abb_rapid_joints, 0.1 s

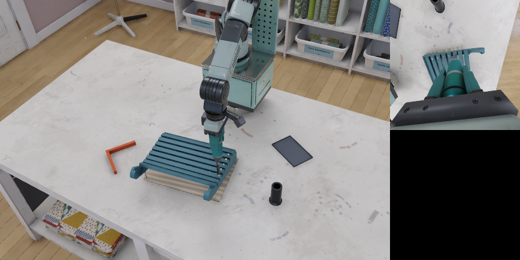R joints -42 41 -30 86 23 59 88, 504 178 273, 0 0 -100, 99 14 0, 38. Camera 1338 678 1272, -59 -41 -69, -51 85 -7
MoveAbsJ [-41.6,41.3,-30.0,85.8,22.6,58.9,88.0], vmax, fine, tool0;
g_MoveTo 37.6;

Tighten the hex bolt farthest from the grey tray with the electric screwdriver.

MoveAbsJ [-41.6,41.3,-29.9,85.9,22.6,58.8,88.0], vmax, fine, tool0;
g_MoveTo 27.6;
